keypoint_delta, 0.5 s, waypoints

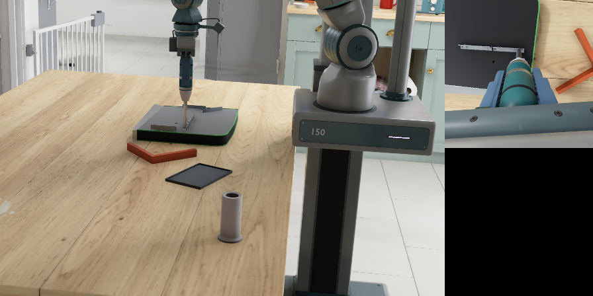R -80 412 1958, 1 100 0, 4 0 -100, 36. Base. Camera 581, 1 29 96, 100 -4 0

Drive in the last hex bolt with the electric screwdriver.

R498480502508499489490500510 B500500500
